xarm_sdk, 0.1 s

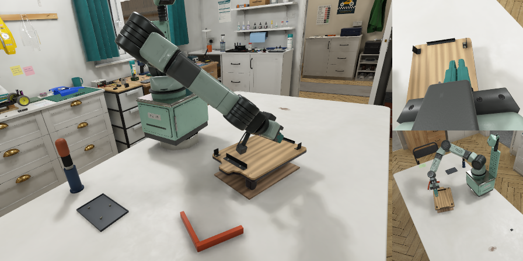R 492 -57 155, 20 76 -62, 97 -26 0, 6. Camera 717 -763 517, -57 71 -41, 80 59 -8
arm.set_servo_cartesian([492.3, -57.4, 154.5, -179.6, -51.8, 74.5])
arm.set_gripper_position(54)

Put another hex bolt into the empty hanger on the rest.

arm.set_servo_cartesian([488.4, -39.7, 155.4, -180.1, -46.0, 67.4])
arm.set_gripper_position(0)
